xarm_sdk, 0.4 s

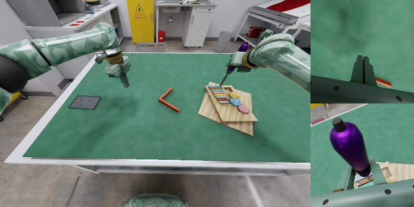R 692 -387 187, 76 -16 -63, -21 -98 0, 31. L 629 146 116, -7 -15 -99, 91 -41 0, 2. Base. Head 0 50. Camera 214 -1 455, 65 0 -76, 0 -100 0
right.set_servo_cartesian([692.3, -386.8, 187.4, -179.7, -51.1, -12.5])
right.set_gripper_position(237)
left.set_servo_cartesian([629.2, 146.4, 115.8, 179.8, 9.5, 65.5])
left.set_gripper_position(12)
base.move(0.0, 0.0, 0.0)
head.move(0.0, 49.7)

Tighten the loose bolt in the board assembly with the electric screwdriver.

right.set_servo_cartesian([691.9, -342.6, 181.0, -179.8, -51.0, -13.8])
right.set_gripper_position(3)
left.set_servo_cartesian([629.0, 146.8, 115.8, 179.8, 9.6, 65.5])
left.set_gripper_position(0)
base.move(-0.1, 0.0, 0.0)
